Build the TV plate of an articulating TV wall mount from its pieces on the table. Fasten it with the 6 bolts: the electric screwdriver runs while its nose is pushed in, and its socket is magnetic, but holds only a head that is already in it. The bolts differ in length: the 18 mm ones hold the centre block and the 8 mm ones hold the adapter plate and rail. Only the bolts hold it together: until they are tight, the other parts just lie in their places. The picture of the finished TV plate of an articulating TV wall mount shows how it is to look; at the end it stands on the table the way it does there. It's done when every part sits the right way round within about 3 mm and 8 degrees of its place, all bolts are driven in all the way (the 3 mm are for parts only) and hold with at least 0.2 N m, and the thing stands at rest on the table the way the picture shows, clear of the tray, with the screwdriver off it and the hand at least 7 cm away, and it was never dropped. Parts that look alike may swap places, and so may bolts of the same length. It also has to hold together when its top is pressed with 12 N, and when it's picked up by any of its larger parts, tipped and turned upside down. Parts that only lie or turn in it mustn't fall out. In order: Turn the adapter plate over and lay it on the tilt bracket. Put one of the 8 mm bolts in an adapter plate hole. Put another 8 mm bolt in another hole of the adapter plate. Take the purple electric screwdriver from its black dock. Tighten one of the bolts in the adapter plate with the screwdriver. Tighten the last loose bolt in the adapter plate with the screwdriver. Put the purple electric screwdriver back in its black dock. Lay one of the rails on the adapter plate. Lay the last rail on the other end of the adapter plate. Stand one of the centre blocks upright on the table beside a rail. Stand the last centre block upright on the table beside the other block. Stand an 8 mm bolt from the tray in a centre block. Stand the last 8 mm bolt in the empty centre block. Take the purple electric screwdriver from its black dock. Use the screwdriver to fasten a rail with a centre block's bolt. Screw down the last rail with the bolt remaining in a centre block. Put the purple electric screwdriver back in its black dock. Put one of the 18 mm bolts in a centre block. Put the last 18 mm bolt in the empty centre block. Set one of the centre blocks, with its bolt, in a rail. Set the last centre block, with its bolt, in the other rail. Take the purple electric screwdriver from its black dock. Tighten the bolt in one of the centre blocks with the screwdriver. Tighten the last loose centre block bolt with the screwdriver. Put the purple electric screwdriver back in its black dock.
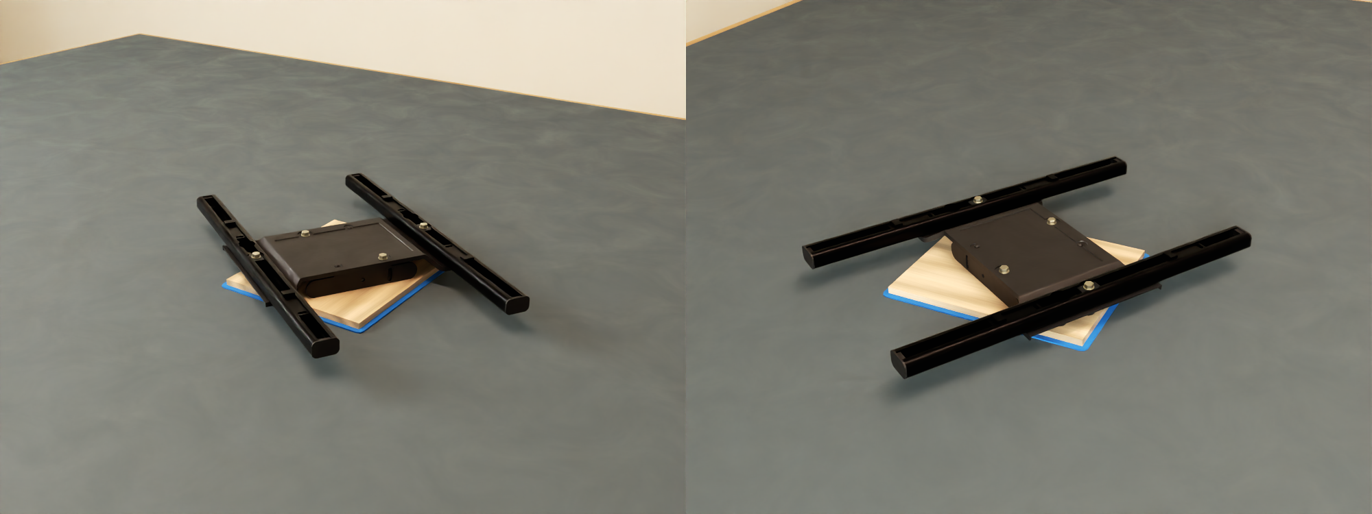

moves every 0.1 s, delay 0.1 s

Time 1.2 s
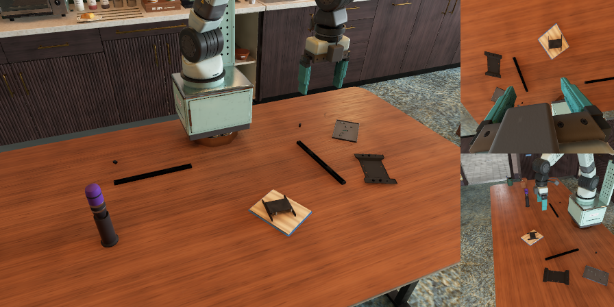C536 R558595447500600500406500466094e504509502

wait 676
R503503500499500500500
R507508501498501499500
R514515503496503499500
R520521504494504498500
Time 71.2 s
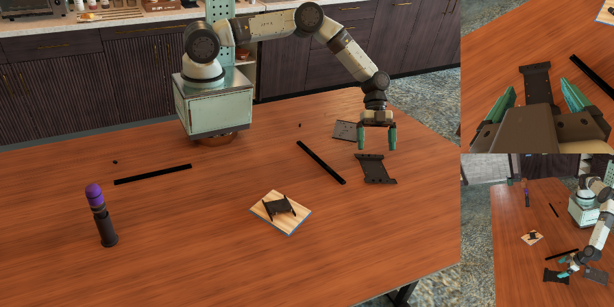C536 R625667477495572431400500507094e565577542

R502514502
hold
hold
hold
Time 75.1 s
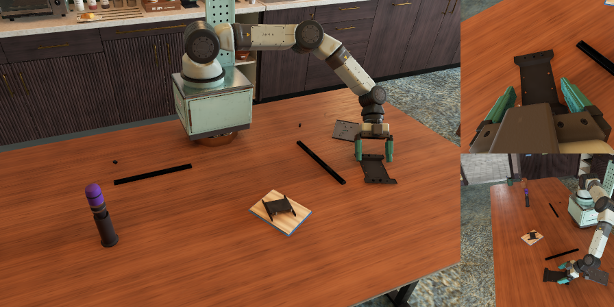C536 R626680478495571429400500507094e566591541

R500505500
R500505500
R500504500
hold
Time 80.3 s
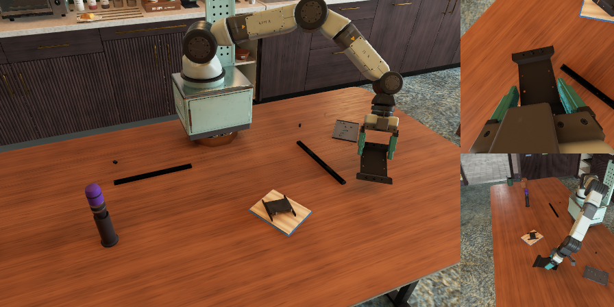C536 R615661459486587453405502531081e563567522

R479481469513513494500
R480484470513513494500
R479487470513512493500
R478489471512512493500
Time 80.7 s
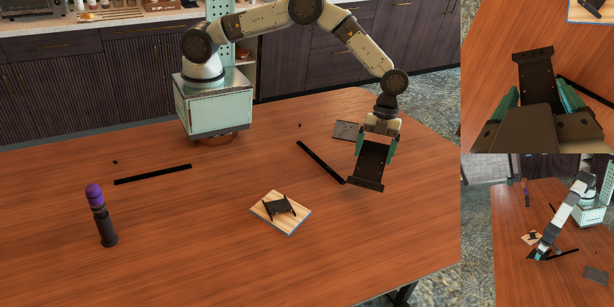C536 R606653446487596474412502548081e556558505

R477490470512512492500
R476492471512512492500
R475492470511513491500
R475494472511513490500
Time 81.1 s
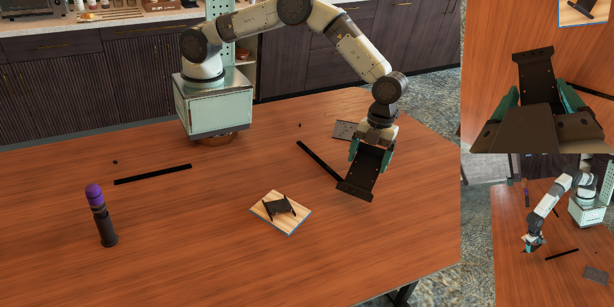C536 R596649434496600492422502563081e547553489

R475496474510512490500
R474497474510512490500
R473499474510512489500
R473500474509513488500
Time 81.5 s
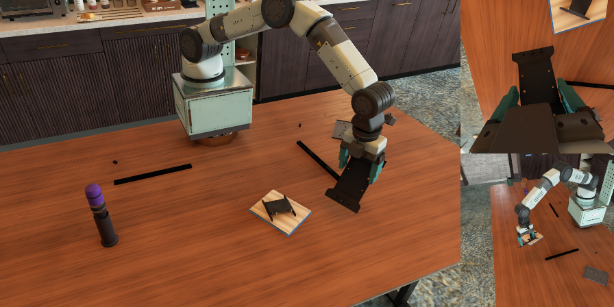C536 R586648423510599507435502576081e536550475

R472500475508513488500
R472500476508512488500
R470500477508512487500
R471500478507512487500
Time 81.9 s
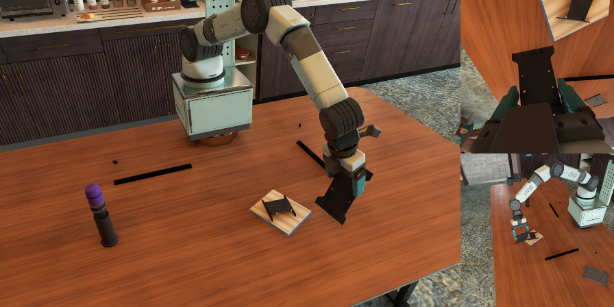C536 R574648412529595515450502587081e522550464

R469501477506513487500
R469503478505513487500
R468504478505512486500
R468504479504512486500
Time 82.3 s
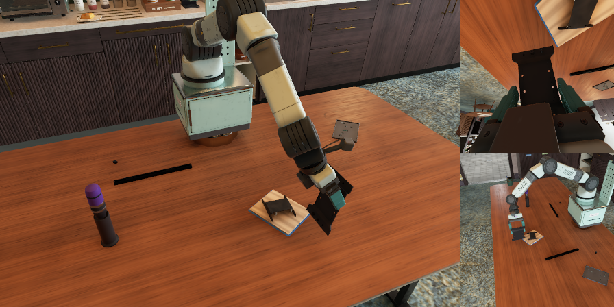C536 R561649403549586515467502594081e506551455

R468504480504512486500
R468503481503513486500
R467504482502512485500
R466504484501512485500
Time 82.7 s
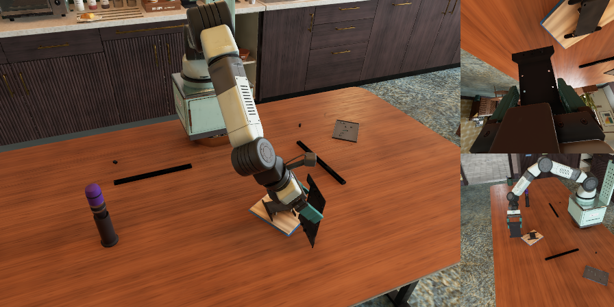C536 R548651395568573509485502599081e488555448

R464506484501513485500
R465506485501513485500
R464507484501512485500
R465507485500511486500
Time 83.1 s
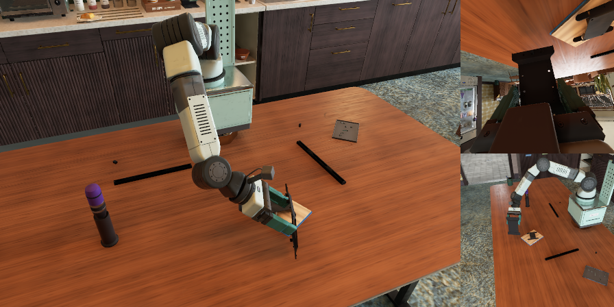C536 R533653388582557496504502600081e469561445

R469507486500510488500
R476509490500508491500
R487511494500505495500
R494512498500502498500
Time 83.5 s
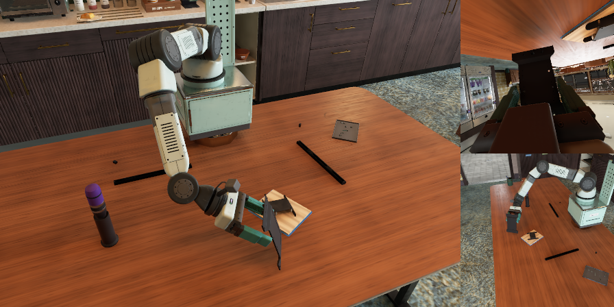C536 R522657383589544485516500599081e454570444

hold
hold
hold
hold
